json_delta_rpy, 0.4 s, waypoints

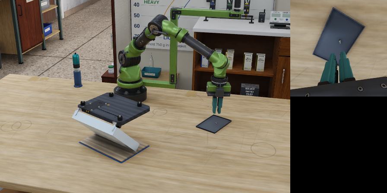R 214 457 80, 2 -2 -100, -24 97 -2, 10. Camera 1824 575 840, -88 -24 -40, -26 97 -1

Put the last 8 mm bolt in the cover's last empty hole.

{"arm": {"position": {"x": -3.9, "y": 3.7, "z": -32.5}, "rotation": {"roll": 1.0, "pitch": 0.4, "yaw": -0.9}}}
